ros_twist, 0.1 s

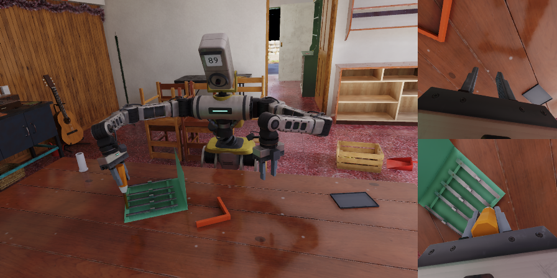R 570 -292 906, 3 25 -97, 99 -11 1, 33. L 447 257 910, 0 1 -100, -69 72 1, 40. Base. Camera 1347 304 1417, -89 -27 -37, -26 96 -6

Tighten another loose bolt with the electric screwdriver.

right_twist: {linear: {x: 0.000, y: 0.000, z: 0.019}, angular: {x: 0.00, y: 0.00, z: 0.00}}
right_gripper: {position: 0.023}
left_twist: {linear: {x: 0.000, y: 0.000, z: 0.000}, angular: {x: 0.00, y: 0.00, z: 0.00}}
left_gripper: {position: 0.040}
cmd_vel: {linear: {x: 0.000, y: 0.000}, angular: {z: 0.00}}
